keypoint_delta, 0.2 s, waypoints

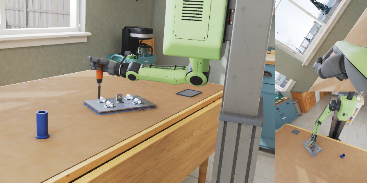R -217 258 1469, -94 -4 -35, -35 0 94, 0, tips 35 64 102, 20 38 68, 5 37 67, -10 34 61. Base. Camera 466, 1 25 97, 100 -5 0

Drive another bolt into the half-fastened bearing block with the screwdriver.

R501500500499500499499500499t499501500i501509489m500509491r500508494
